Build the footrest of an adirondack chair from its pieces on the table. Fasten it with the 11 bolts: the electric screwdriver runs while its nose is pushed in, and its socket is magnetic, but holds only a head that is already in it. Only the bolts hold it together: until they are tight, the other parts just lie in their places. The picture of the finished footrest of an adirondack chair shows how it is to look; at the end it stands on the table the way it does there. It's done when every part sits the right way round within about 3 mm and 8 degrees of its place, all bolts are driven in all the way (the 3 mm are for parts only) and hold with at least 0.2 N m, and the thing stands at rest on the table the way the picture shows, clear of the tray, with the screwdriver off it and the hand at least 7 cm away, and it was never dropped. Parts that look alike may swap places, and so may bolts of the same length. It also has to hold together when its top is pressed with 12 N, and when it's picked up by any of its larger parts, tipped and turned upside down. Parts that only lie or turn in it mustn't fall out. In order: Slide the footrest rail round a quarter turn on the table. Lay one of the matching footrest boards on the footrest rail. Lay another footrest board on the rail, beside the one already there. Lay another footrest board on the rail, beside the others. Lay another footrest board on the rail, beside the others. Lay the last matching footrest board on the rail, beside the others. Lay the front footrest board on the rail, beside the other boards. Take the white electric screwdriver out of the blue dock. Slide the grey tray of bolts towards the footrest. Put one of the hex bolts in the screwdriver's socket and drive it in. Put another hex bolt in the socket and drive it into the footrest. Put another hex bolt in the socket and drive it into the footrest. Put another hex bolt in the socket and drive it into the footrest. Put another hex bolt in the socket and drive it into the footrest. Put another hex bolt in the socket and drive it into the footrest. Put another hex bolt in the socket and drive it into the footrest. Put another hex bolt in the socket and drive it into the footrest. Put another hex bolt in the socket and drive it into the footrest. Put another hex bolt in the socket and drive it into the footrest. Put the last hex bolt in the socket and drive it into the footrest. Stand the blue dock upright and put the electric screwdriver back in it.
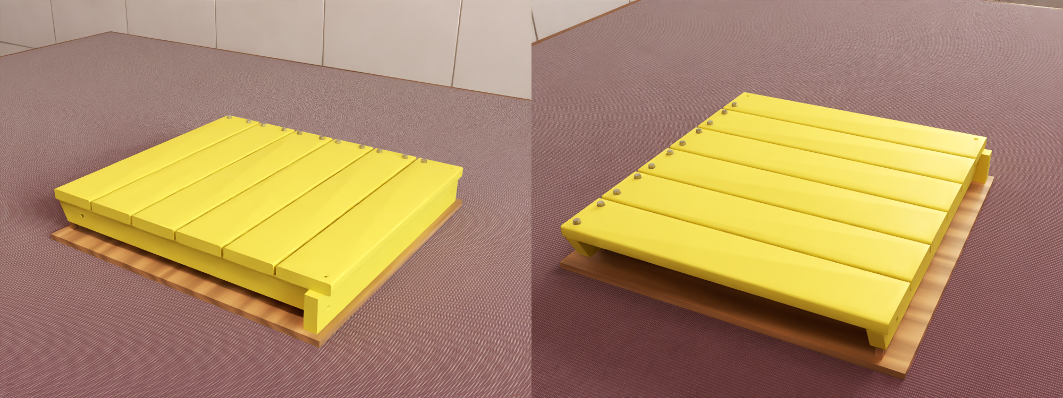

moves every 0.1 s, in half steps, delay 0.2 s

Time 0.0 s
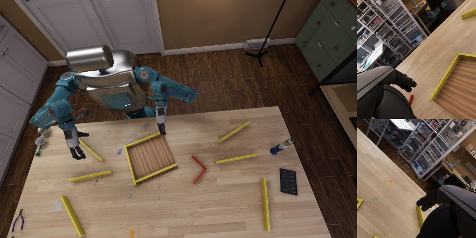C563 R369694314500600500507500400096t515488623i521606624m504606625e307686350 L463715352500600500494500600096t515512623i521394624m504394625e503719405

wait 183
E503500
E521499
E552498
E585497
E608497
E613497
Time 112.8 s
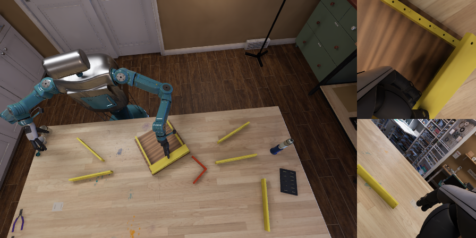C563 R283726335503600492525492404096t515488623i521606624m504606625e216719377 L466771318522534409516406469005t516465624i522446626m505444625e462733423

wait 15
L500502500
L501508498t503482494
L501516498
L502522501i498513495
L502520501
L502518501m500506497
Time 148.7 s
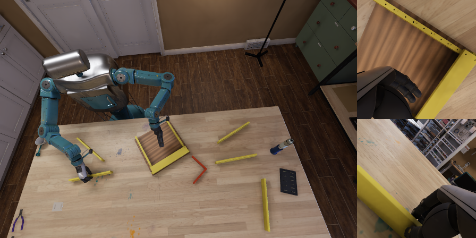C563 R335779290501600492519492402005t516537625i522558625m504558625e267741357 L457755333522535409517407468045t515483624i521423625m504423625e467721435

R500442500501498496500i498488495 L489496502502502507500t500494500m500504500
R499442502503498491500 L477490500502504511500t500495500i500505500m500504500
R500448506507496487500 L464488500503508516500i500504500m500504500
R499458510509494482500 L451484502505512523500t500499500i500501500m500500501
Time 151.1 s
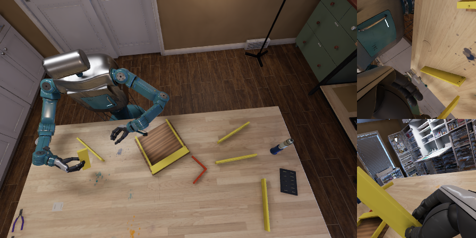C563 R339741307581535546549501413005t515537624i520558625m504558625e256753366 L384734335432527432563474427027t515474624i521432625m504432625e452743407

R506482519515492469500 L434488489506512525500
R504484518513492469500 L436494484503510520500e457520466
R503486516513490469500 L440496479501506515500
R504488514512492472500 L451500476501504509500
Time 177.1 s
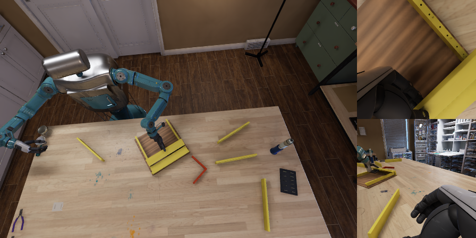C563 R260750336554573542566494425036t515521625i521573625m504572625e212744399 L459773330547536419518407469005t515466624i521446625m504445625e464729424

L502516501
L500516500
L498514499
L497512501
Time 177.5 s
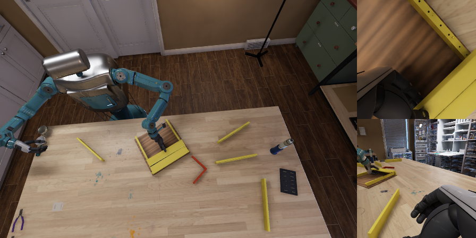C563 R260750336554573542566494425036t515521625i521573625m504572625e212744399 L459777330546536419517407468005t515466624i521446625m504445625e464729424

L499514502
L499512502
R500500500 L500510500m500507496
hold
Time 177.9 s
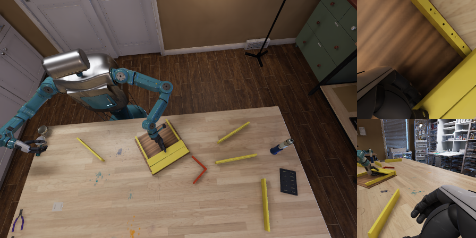C563 R260750337554573542566494425036t515521625i521573625m504572625e212744399 L459779330546535419517406469005t515466624i521445625m504445626e464730425

hold
hold
hold
hold
hold
hold
hold
hold
hold
Lt502482494
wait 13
Lm501508496
hold
hold
hold
hold
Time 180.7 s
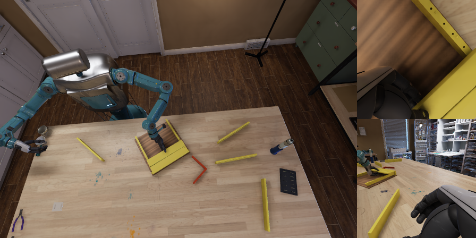C563 R260750337554573542566494425036t515521625i521573625m504572625e212744399 L459779330546535418517406469005t515466624i521445625m504445626e464730425

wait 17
L498508499
L497510497
hold
L499506497
L498506499
L496506505
L497508508
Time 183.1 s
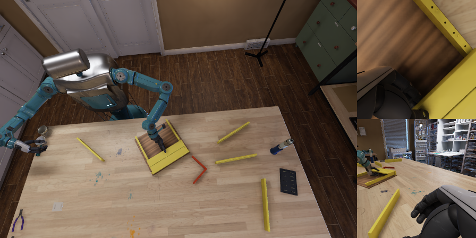C563 R260750337554573542566494425036t515521625i521573625m504572625e212744399 L459779330546535419517406469005t515466624i521445625m504445626e463730424

L497506508m500509495
hold
hold
L497506503m501508495
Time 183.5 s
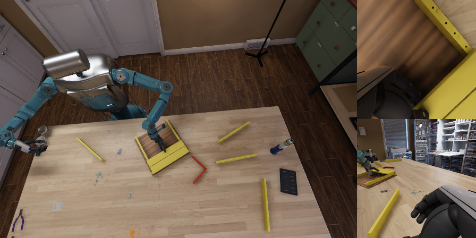C563 R260750337554573542566494425036t515521625i521573625m504572625e212744399 L459779331546535419517406469006t515466624i521445625m504445626e464730425

L499506502
L500504500
hold
hold
hold
hold
Lt502482494
hold
hold
hold
hold
hold
hold
hold
hold
hold
hold
Lm500509495
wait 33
Lt502489497i500507498m500505498
L499502502t500498500i500501500m500501500
L500500500t500501500i500499500m500499500
L500498500t500501499i500499499m500499499
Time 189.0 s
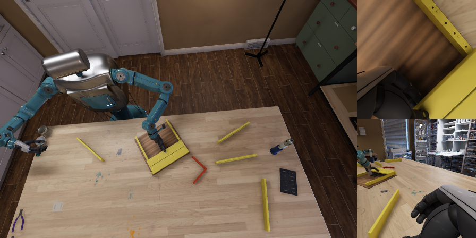C563 R260750337554573542566494425036t515521625i521573625m504572625e212744399 L459779330546535419517406469007t515466624i521444626m504444626e463730425

Lt500502499i500498499m500498499
Lt500502500i500498500m500498500
L499498502t500505500i500493500m500493500
L495498507t500502500i500495500m500495500
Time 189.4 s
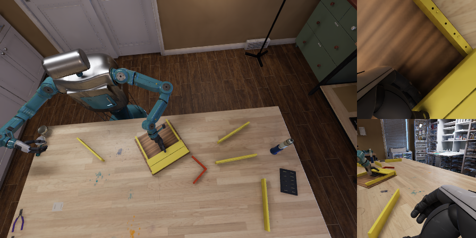C563 R260750336554573542566494425036t515521625i521573625m504572625e212744399 L459779331546536419517407468011t515469624i521442625m504442625e463730424

L492498512t500500501
L488498521t500498500
L483490530t500503500i500495500m501495500
L481476536t500510500i500490500m501490500
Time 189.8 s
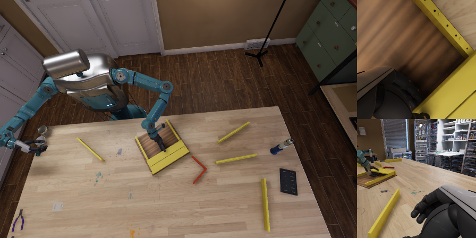C563 R260750336554573542566494425036t515521625i521573625m504572625e212744399 L457779333546536419517407468019t515470625i521437625m503437626e464729426

L481458536t500513500i500488500m500488500
L481438536t500509500
L482424532
L485424524
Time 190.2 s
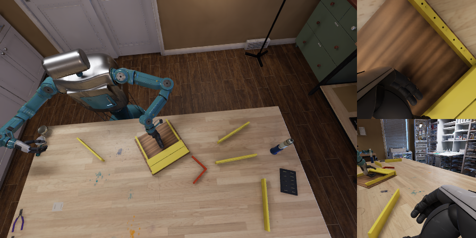C563 R260750337554573542566494425036t515521625i521573625m504572625e212744399 L453772340546536419517407468040t515481625i521426625m504426626e466724431

L486434516
L489452513
L495470509501500498500
L499488504
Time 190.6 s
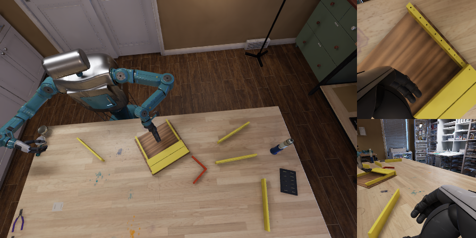C563 R260750336554573542566494425036t515521625i521573625m504572625e212744399 L450757345546536419517407468044t515483625i521424625m504424626e467719433

hold
hold
hold
hold
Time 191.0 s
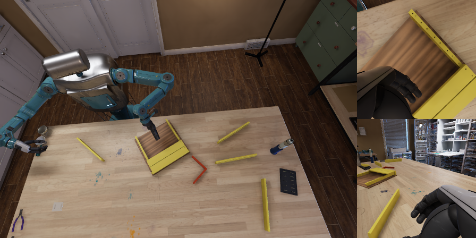C563 R260750337554573542566494425036t515521625i521573625m504572625e212744399 L450755346546536419516407468044t515483625i521424625m504424626e467719432

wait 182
B500500501
B499498507
B498494517
B498490529
B497486541
B496482551
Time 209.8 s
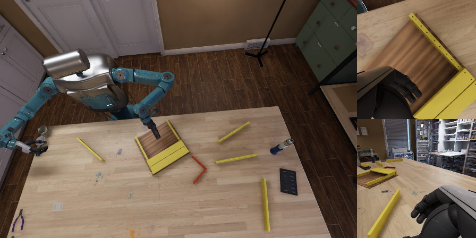C563 R263750334553573543569494428036t515521625i521573625m504572625e212744394 L452755350549536421517407469044t515483625i521424625m504424626e466719440

B495480559
B495478565
L500500500 B494476571
B494474575
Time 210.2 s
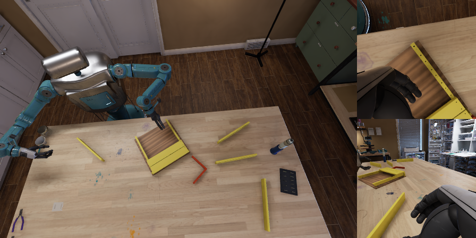C563 R276750326545573552579494440036t515521625i521573625m504572625e217744375 L460755372561536430522407472044t515483625i521424625m504424626e459719464

B494473577
B495473576
B495475574
B495476571
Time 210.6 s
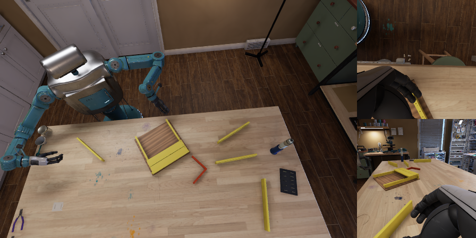C563 R296750318532573561591494460036t515521625i521573625m504572625e228744351 L464755405576536445528407478044t515483625i521424625m504424626e442719494

R500500500500500500500 B495478566
B495480559
B496483550
B497486540
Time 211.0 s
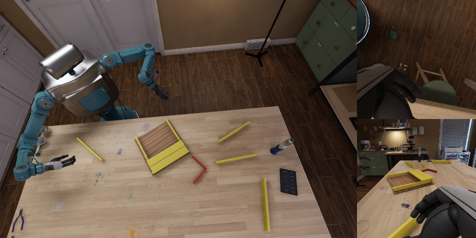C563 R318750314517573566598494482036t515521625i521573625m504572625e242744333 L462755438586536464532407485044t515483625i521424625m504424626e423719517

B498490529
B498494517
B499498507
hold
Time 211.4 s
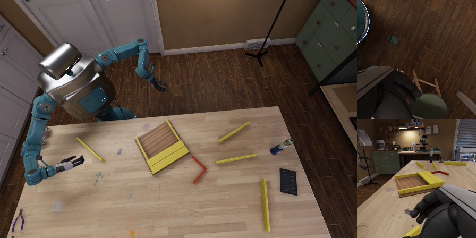C563 R327750314511573568599494491036t515521625i521573625m504572625e249744326 L459755450589536472534407488044t515483625i521424625m504424626e412719526

hold
hold
hold
hold
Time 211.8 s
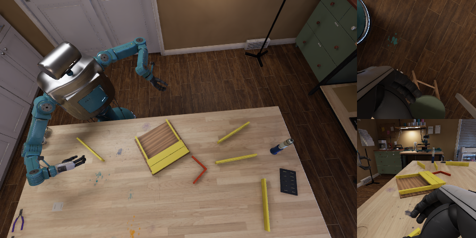C563 R327750314510573568599494491036t515521625i521573625m504572625e249744326 L459755451589536473534407488044t515483625i521424625m504424626e412719526

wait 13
E494499
E473496
E441491
E411487
E396484
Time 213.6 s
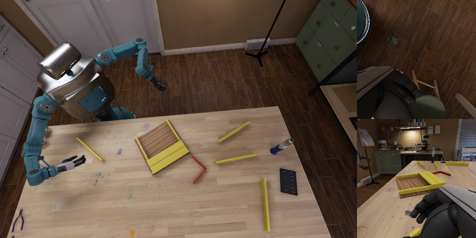C563 R327750314510573568599494491036t515521625i521573625m504572625e249744326 L459755451589536473534407488044t515483625i521424625m504424626e412719526

E402485
E427489
hold
hold
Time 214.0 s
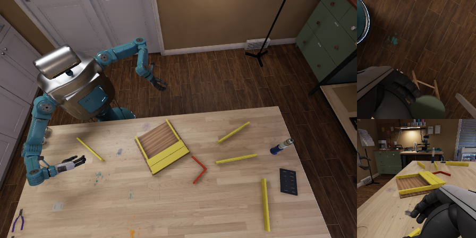C563 R327750314510573568599494491036t515521625i521573625m504572625e249744326 L459755451589536473534407488044t515483625i521424625m504424626e412719526

hold
hold
hold
hold
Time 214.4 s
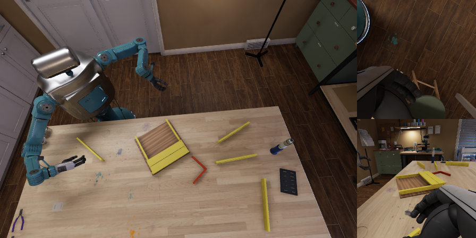C563 R327750314510573568599494491036t515521625i521573625m504572625e249744326 L459755451589536473534407488044t515483625i521424625m504424626e412719526

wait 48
Rt500503500i500499500m500499500
R499500502498498499500m499500500
R500500504497496498500t500508498i500496499m500498499
R500502509493490496500t501514497i500491499m500495499
R498502512489486496500t501518495i500489497m500494498
R497504517485480494500i500491498m500495499
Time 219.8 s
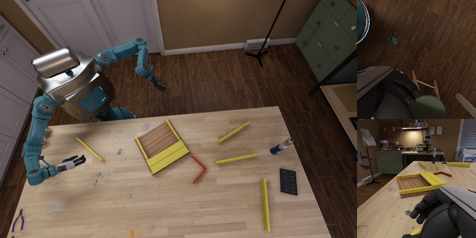C563 R327750315509575566600492495024t516529623i521568625m504570624e250744326 L459755451589536473534407488044t515483625i521424625m504424626e412719526

R495504520482476492500t499490503i500505502m500501502
R493504524481474489500t499485504
R492504526480474491500m500502501
R494504527480472491500
